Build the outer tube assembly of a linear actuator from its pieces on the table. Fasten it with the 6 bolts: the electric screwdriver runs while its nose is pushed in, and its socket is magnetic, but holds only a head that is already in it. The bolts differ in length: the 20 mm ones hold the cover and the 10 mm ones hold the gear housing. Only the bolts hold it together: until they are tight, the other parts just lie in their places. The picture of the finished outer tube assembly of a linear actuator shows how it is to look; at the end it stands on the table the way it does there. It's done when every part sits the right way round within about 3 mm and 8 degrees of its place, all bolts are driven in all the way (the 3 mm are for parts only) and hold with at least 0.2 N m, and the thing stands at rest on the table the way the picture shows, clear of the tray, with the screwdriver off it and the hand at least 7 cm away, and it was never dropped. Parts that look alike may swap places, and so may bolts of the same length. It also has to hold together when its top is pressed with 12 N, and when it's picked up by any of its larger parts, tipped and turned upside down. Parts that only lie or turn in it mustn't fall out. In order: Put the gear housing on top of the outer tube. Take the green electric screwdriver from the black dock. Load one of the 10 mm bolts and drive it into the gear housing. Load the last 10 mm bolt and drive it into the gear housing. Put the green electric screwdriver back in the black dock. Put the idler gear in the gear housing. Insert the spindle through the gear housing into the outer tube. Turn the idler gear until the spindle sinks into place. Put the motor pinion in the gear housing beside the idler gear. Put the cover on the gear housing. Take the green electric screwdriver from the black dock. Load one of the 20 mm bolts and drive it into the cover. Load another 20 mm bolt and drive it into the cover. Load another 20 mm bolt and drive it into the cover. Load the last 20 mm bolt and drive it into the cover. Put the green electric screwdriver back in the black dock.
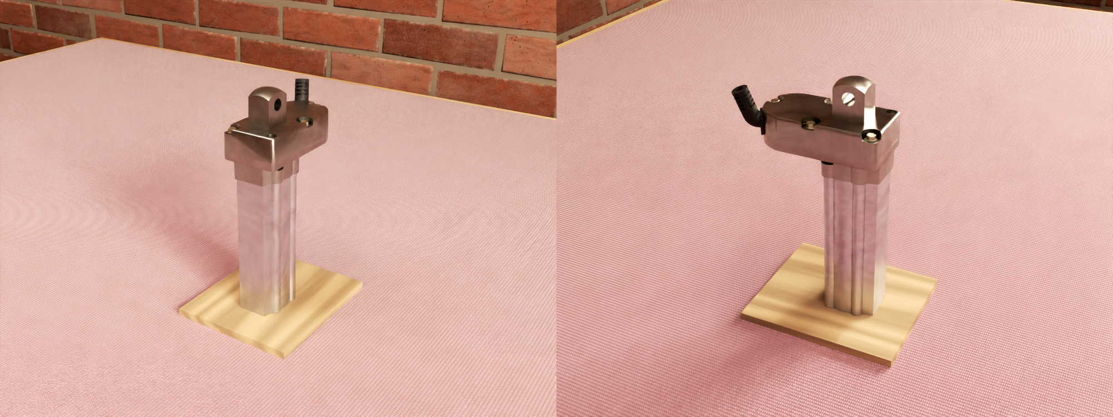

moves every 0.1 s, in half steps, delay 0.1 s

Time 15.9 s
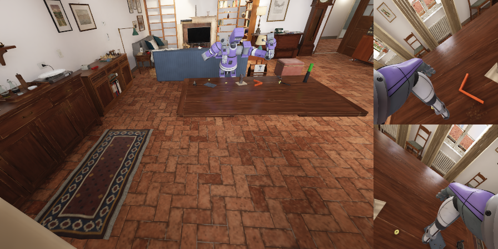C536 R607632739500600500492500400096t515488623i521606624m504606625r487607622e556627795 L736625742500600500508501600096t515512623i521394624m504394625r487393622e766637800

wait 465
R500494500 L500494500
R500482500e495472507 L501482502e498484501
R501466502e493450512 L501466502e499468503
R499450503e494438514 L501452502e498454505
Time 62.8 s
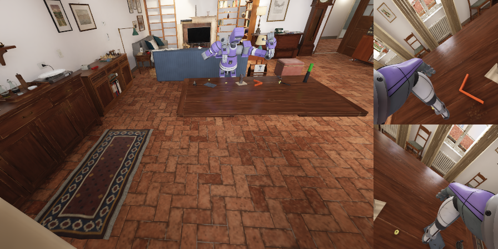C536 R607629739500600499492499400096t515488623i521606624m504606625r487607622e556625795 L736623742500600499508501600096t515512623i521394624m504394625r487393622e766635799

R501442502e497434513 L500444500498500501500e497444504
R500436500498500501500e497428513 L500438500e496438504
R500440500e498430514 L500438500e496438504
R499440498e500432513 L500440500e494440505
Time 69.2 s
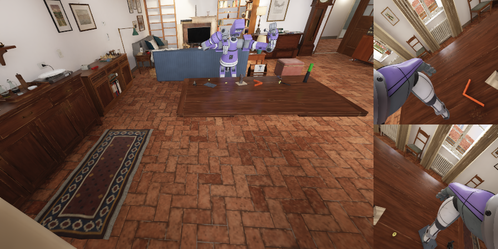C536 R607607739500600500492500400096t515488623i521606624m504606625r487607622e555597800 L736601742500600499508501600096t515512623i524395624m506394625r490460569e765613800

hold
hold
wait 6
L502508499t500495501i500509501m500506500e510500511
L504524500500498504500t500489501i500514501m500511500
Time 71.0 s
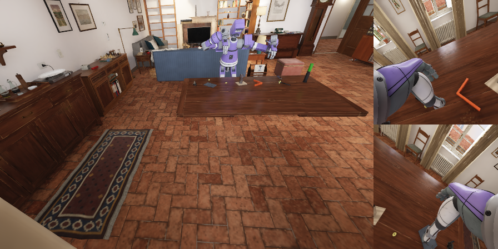C536 R607607739500600500492500400096t515488623i521606624m504606625r487607622e555598800 L742632741480598496497503600057t515489624i524417625m506416625r490459566e776625824

L521602498500490518500t500502500i500501500m501500500r500500501
L521600501499490516500i501495500
L521602501499490516500m500494501
L522596500499490516500
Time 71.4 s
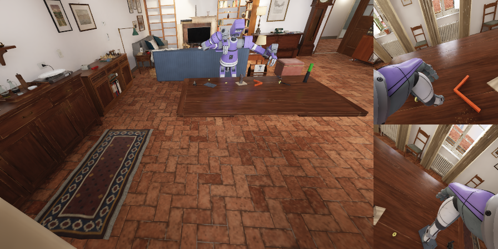C536 R607608739500600500492500400096t515488623i521606624m504606625r487607622e555598800 L746653741467594493489503599051t515485624i524419625m507418625r490459566e773640833

L520594499499492516500
L517588498499492516500
L513576500500492513500
L511560499500494509500
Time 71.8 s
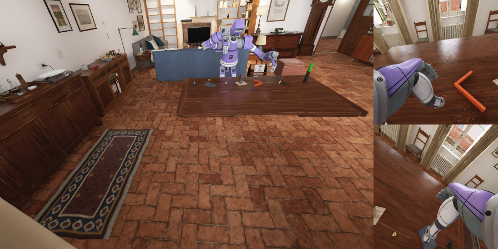C536 R607607739500600500492500400096t515488623i521606624m504606625r487607622e555597800 L750672741456589490483502598056t515488624i524418625m506418625r490459566e767652840

L506536499498496505500
L502514499499498503500
hold
hold
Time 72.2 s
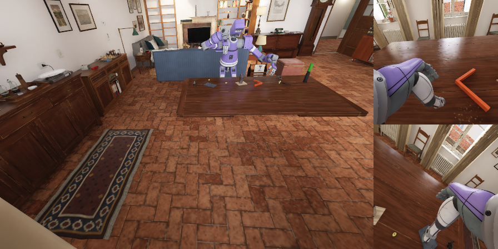C536 R607607739500600500492500400096t515488623i521606624m504606625r487607622e555597800 L751679741453588489480502598056t515488624i524418625m506418625r490459566e764656842

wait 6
B499502500
B497507500
L503500501 B494512500
B491517500
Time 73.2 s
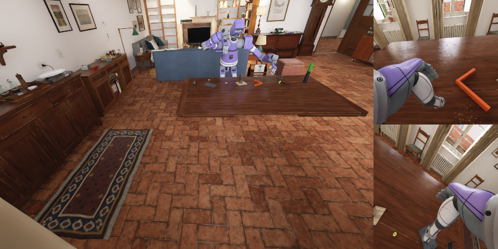C536 R608608739500600500492500400096t515488623i521606624m504606625r487607622e556597800 L752679741454588489480502598056t515488624i524418625m506418625r490459566e765656842

B489521500
B487526500
B486529500
B484532500
